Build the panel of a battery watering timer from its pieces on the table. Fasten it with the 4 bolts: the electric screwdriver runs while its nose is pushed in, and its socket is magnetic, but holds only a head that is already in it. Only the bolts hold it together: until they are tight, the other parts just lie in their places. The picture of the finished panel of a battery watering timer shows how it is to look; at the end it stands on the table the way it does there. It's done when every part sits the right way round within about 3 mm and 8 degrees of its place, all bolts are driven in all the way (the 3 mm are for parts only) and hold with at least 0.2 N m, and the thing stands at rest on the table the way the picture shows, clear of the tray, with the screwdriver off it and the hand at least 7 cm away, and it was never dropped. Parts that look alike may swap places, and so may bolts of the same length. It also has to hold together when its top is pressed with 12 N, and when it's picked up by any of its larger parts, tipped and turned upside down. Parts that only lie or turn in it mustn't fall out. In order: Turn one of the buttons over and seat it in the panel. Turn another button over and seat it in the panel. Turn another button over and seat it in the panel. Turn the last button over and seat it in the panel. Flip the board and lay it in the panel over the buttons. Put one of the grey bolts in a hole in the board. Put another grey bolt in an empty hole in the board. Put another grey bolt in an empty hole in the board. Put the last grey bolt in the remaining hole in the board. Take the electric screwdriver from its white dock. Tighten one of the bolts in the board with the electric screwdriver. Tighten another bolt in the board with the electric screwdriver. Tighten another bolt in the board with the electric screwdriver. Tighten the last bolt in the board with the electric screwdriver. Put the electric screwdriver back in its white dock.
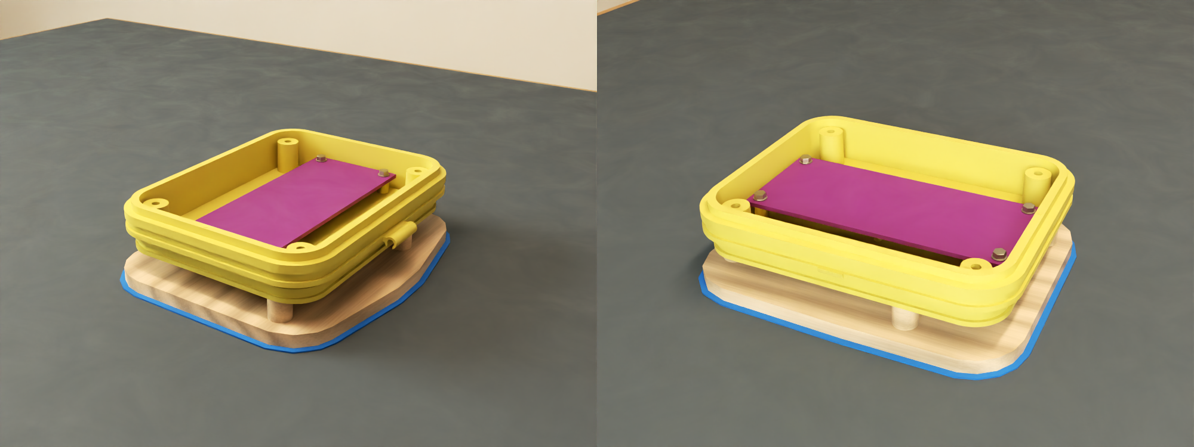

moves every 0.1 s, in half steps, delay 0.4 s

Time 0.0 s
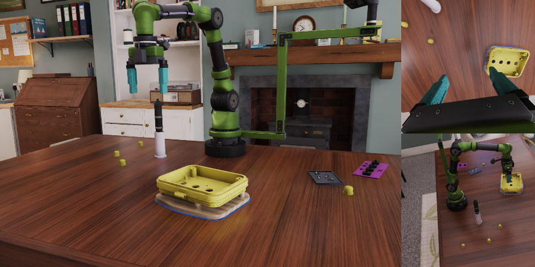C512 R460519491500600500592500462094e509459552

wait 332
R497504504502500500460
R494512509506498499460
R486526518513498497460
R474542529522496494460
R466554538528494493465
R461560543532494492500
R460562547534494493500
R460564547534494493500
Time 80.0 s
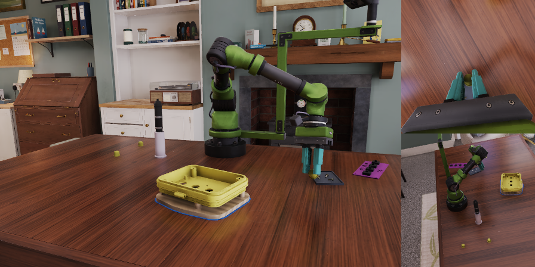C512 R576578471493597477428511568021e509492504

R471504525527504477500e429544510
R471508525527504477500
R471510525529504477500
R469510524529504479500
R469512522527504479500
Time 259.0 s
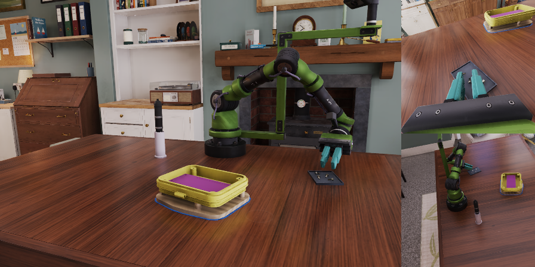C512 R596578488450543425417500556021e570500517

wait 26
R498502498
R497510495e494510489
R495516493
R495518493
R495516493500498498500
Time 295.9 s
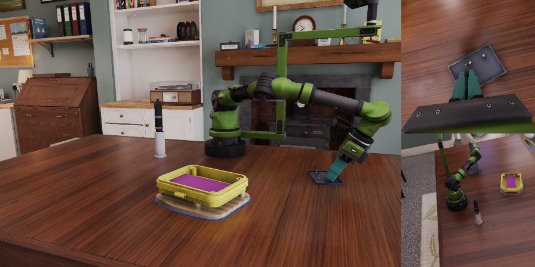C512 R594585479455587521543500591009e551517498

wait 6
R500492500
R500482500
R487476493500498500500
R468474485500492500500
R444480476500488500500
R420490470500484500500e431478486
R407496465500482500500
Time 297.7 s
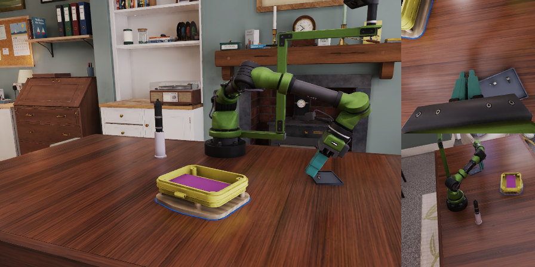C512 R571579470452587513527501596009e532507496

R468520485
R487520493500498500500
R498514498
R500510500500500500512
hold
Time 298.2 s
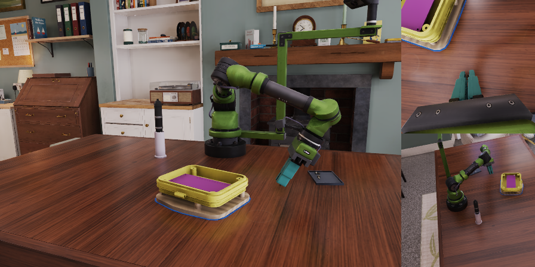C512 R552583463450587508515500599009e518506496

hold
hold
hold
hold
hold
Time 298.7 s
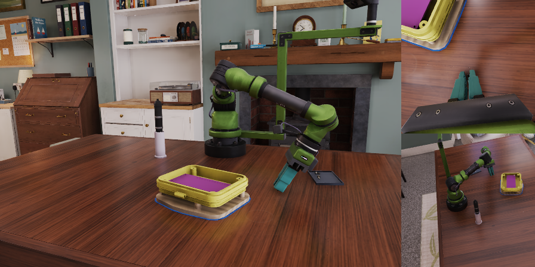C512 R552586462450587507514500599021e518508495

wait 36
R500500500500500502500
R500500500500500508500
R500498500503500517500
R502496498503498525500
R502496498504498529500
R502496500506500532500
R500496500505500534500e571520504
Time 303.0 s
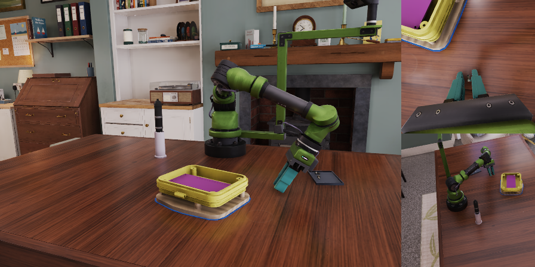C512 R552586462447584508515500599021e523508495

R500498500503498533500
R502500500504498531500
R502500500504500529500
R500498500503500525500
R500500500501500516500
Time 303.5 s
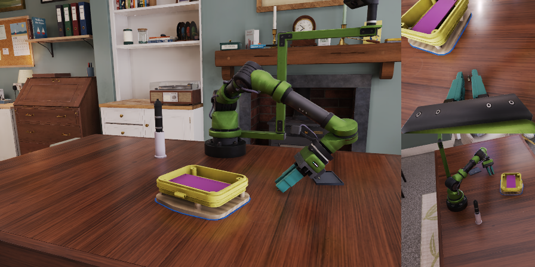C512 R552585462424565511514500599021e542511496

R500500500500500510500
R500500500501500506500
R500500500501498504500
hold
R500500500500500500500
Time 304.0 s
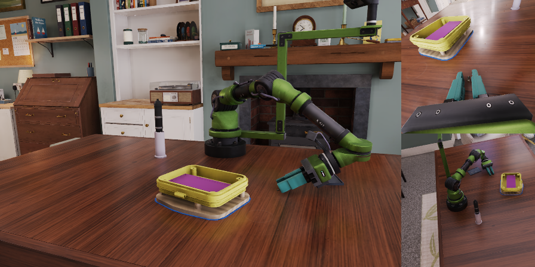C512 R553584462412546512514500599021e554517499

hold
hold
hold
hold
hold
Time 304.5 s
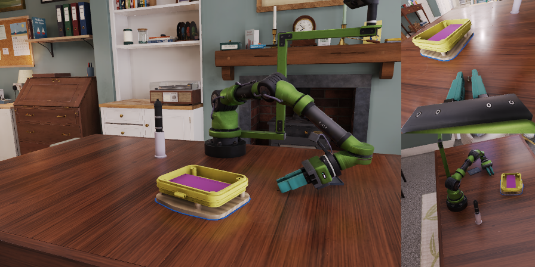C512 R553584462411544512513500599021e555518500

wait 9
R500500500500500500497
hold
hold
hold
R500500500500500500497
hold
R500500500500500500497
hold
R500500500500500500497
hold
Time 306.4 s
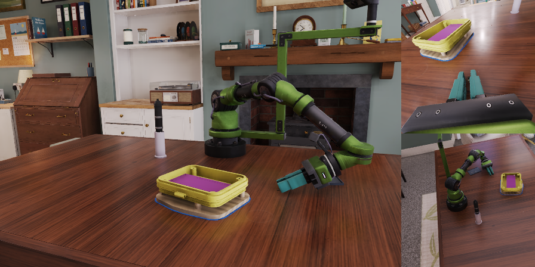C512 R553584462411544512513500599015e555518500

hold
hold
R500500500500500500497
hold
hold
hold
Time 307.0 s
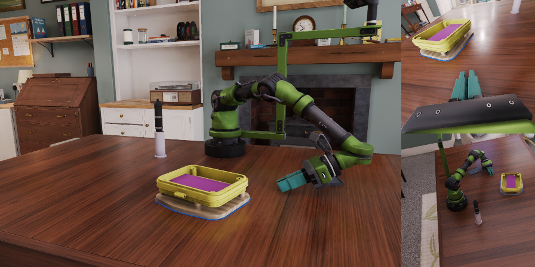C512 R553584462411544512513500599009e555518500

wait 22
R500496500
R500486500
R495470497497500495500
R483454492492500488500
R474444489488500481500e431434496
R470446488483502474500
R466450485479502471500
